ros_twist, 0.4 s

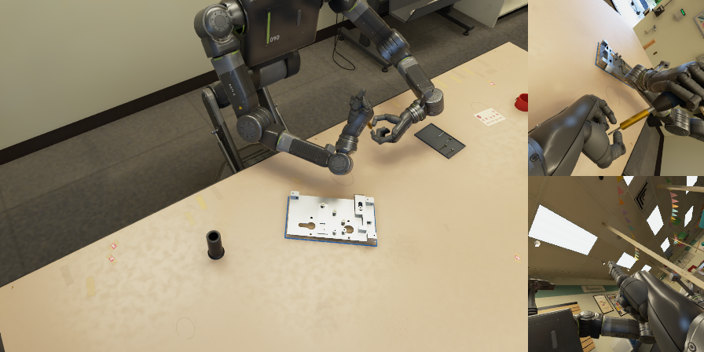R 375 41 257, -87 28 40, 48 64 60, 0, tips 67 94 79, 21 39 77, 5 34 73, -11 30 69, -28 40 74. L 416 120 91, -70 -69 -18, -69 60 40, 6, tips 18 -32 106, 18 -62 108, 7 -43 74, -10 -41 65, -22 -39 59. Base. Camera 1072 -720 1057, -54 35 -77, 54 84 0

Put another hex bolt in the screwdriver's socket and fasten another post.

right_twist: {linear: {x: 0.006, y: -0.005, z: 0.001}, angular: {x: -0.02, y: 0.00, z: -0.02}}
right_gripper: {position: 0.000}
right_thumb: {thumb_x: 0.000, thumb_y: 0.000, thumb_z: 0.000}
right_index: {index_x: 0.000, index_y: 0.000, index_z: 0.000}
right_middle: {middle_x: 0.000, middle_y: 0.000, middle_z: 0.000}
right_ring: {ring_x: 0.000, ring_y: 0.000, ring_z: 0.000}
right_little: {little_x: 0.000, little_y: 0.000, little_z: 0.000}
left_twist: {linear: {x: 0.031, y: 0.026, z: -0.007}, angular: {x: 0.02, y: -0.01, z: 0.02}}
left_gripper: {position: 0.006}
left_thumb: {thumb_x: 0.000, thumb_y: 0.000, thumb_z: 0.000}
left_index: {index_x: 0.000, index_y: 0.000, index_z: 0.000}
left_middle: {middle_x: 0.000, middle_y: 0.000, middle_z: 0.000}
left_ring: {ring_x: 0.000, ring_y: 0.000, ring_z: 0.000}
left_little: {little_x: 0.000, little_y: 0.000, little_z: 0.000}
cmd_vel: {linear: {x: 0.000, y: 0.000}, angular: {z: 0.000}}
